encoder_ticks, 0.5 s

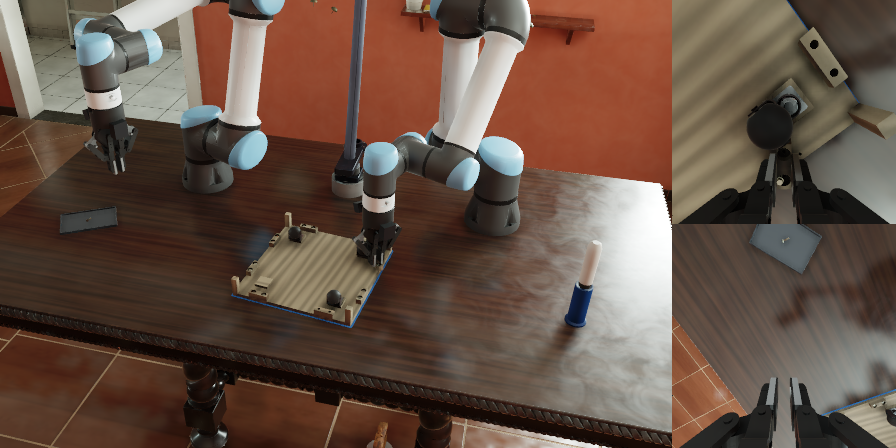R joints -23 -14 113 99 90 -83, 465 -449 276, 0 0 -100, -87 50 0, 11. L joints 22 3 137 141 90 65, 358 156 44, 0 0 -100, -69 72 0, 13. Camera 1724 401 1075, -80 -20 -56, -25 97 1
1783,1886,3332,3171,3072,1099,11,2296,2088,3609,3651,3070,2793,13

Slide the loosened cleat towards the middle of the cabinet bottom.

1783,1886,3332,3171,3072,1099,11,2296,2088,3609,3651,3070,2793,10
